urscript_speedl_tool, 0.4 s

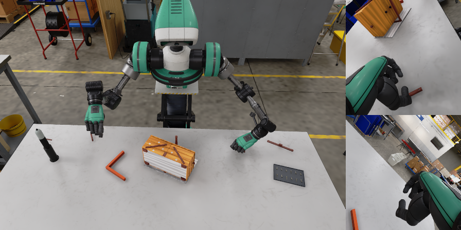R -321 761 674, -1 93 -36, 21 -36 -91, 8, tips 17 31 106, 18 63 108, 7 43 74, -10 40 66, -22 39 59. L 359 1037 818, -5 99 14, 94 0 34, 13, tips 17 -27 106, 17 -67 107, 6 -43 74, -10 -40 65, -21 -39 59. Base. Camera 1053, -1 69 73, 100 1 0

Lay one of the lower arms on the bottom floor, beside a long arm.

speedl(in_tool([0.000, 0.000, 0.000, 0.00, 0.00, 0.00]), a=5) # right
rq_move(235) # right
set_thumb([0.000, 0.000, 0.000]) # right
set_index([0.000, 0.000, 0.000]) # right
set_middle([0.000, 0.000, 0.000]) # right
set_ring([0.000, 0.000, 0.000]) # right
set_little([0.000, 0.000, 0.000]) # right
speedl(in_tool([-0.005, 0.060, 0.028, -0.01, 0.12, 0.00]), a=5) # left
rq_move(255) # left
set_thumb([0.005, -0.043, -0.015]) # left
set_index([0.008, 0.038, -0.015]) # left
set_middle([0.000, 0.000, -0.010]) # left
set_ring([0.000, 0.000, -0.009]) # left
set_little([0.003, 0.001, -0.007]) # left
set_base([0.000, 0.000, 0.000])
